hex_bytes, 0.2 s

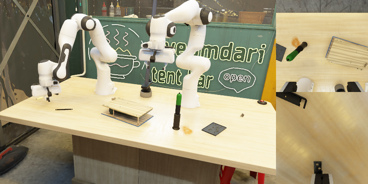R -645 664 1614, 0 100 0, -85 0 -52, 1. L 114 329 1319, 0 100 0, -96 0 29, 80. Camera 717, 1 34 94, 100 -3 0

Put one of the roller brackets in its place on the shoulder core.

9716C47747F5805787F11800800800800800800000
